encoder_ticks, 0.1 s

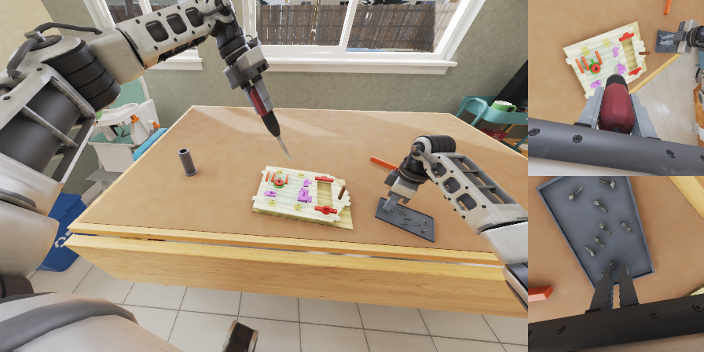R joints 60 20 -44 56 -133 99 133, 578 -224 24, 0 0 -100, -92 39 0, 9. L joints 105 36 -90 59 -57 90 2, 560 186 282, 1 -49 -87, -42 -79 45, 34. Torso joints 339. Base. Head 20 42. Camera 119 28 459, 70 25 -67, 34 -94 0
2729,2272,1551,2680,531,3172,3565,9,3238,2460,1021,2719,1395,3075,2071,34,339,0,0,2048,2271,2525

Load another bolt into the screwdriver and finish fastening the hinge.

2723,2270,1548,2672,528,3159,3562,10,3239,2461,1022,2719,1397,3075,2071,0,339,0,0,2048,2271,2525
